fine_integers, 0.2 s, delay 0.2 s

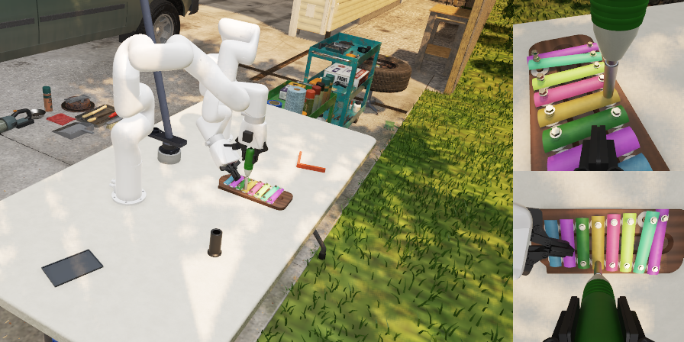R 401 -37 176, 0 2 -100, 100 4 0, 36. L 331 -3 49, 78 -26 -56, -31 -95 1, 0. Camera 1058 -1475 1010, -35 80 -49, 88 46 12
40105,-3727,17554,-21735,-22555,-233,3557,33113,-282,4870,26213,-4099,13808,0

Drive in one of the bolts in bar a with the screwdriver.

40002,-3720,18598,-21735,-22555,-233,2562,33032,-1,4385,26341,-4138,13703,72
